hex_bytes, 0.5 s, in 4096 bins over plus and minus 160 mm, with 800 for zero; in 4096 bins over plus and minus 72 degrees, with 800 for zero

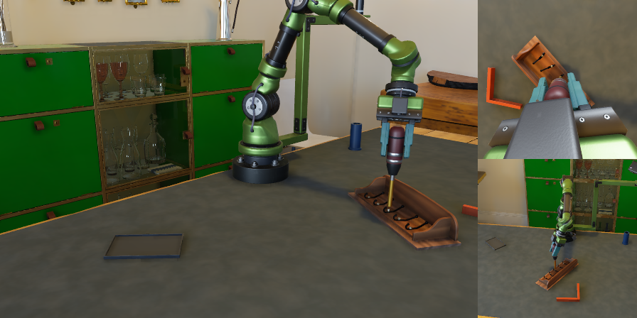R 348 279 980, -13 93 -35, -94 0 33, 38. Camera 443, 0 29 96, 100 0 0

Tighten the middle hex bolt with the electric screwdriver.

7E380483A800800800FFC
